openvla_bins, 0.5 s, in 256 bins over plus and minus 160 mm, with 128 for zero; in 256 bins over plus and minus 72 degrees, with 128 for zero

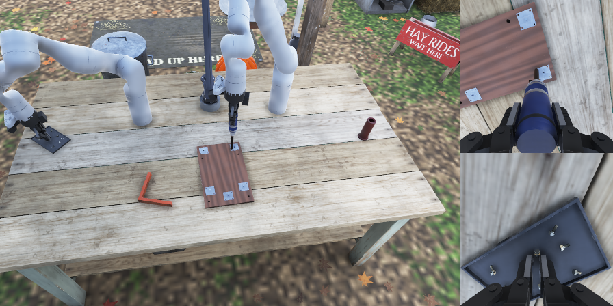R -805 -75 1375, 9 58 81, -42 -72 55, 7. L 14 -141 1231, -3 63 78, 14 -77 63, 34. Camera 1844, 3 -63 -78

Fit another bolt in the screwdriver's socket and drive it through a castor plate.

128 130 130 128 128 128 26 128 129 129 128 128 128 1
